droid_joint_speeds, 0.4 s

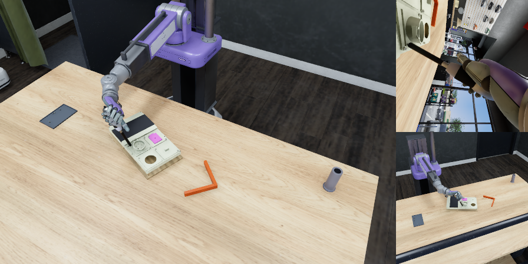R joints -6 86 125 88 -34 -153, 836 198 174, 93 10 -34, 2 94 33, 0, tips 66 95 79, 21 44 87, 5 36 82, -11 35 78, -27 40 74. Torso joints 520. Base. Camera 1409 914 1021, -62 -34 -71, -49 87 1

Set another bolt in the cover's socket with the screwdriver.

[0.00, 0.01, 0.000, -0.02, 0.00, 0.02, 1.00, 0.000, 0.000, 0.000, 0.000, 0.000, 0.000, 0.000, 0.000, 0.000, 0.000, 0.000, 0.000, 0.000, 0.000, 0.000, 0.000, 0.000, 0.000, 0.000]
